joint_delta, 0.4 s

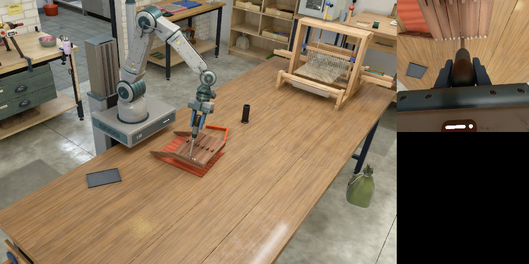R joints -7 13 11 122 -32 54 -60, 454 29 991, 6 -38 -92, 99 14 0, 34. Torso joints 506. Base. Camera 1275 -1059 1863, -50 67 -55, 78 62 4

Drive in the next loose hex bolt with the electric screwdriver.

R615471495486664462271490 B500500500
